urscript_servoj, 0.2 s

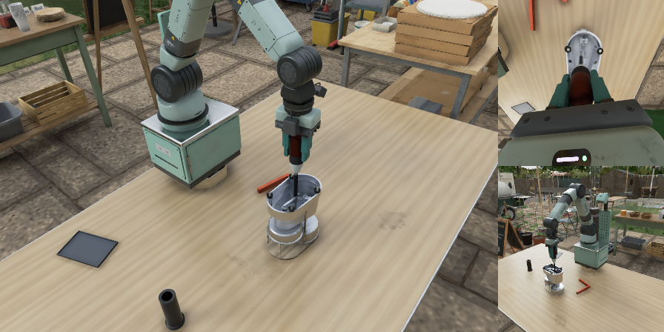R joints -5 22 -6 109 3 50 78, 440 -30 302, 0 0 -100, 98 17 0, 37. Camera 862 -647 848, -54 57 -62, 75 66 -5
servoj([-0.0792, 0.3755, -0.0968, 1.9035, 0.0466, 0.8652, 1.3529])
rq_move(155)

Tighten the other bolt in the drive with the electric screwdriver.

servoj([-0.0799, 0.3808, -0.0970, 1.9059, 0.0460, 0.8589, 1.3540])
rq_move(182)
